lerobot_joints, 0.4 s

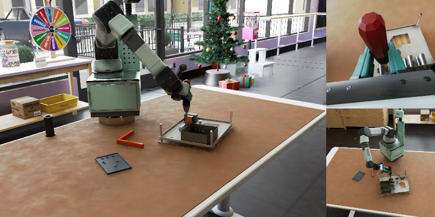R joints -6 60 38 98 22 58 50, 263 336 190, -72 42 -55, 50 86 0, 31. Camera 1654 178 572, -95 4 -30, 5 100 -2
{"j1.pos": -6.4, "j2.pos": 59.8, "j3.pos": 37.9, "j4.pos": 98.1, "j5.pos": 21.8, "j6.pos": 58.3, "j7.pos": 49.9, "grip.pos": 33}

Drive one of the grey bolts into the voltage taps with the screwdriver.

{"j1.pos": -5.6, "j2.pos": 56.2, "j3.pos": 39.0, "j4.pos": 98.7, "j5.pos": 23.0, "j6.pos": 60.7, "j7.pos": 51.4, "grip.pos": 0}
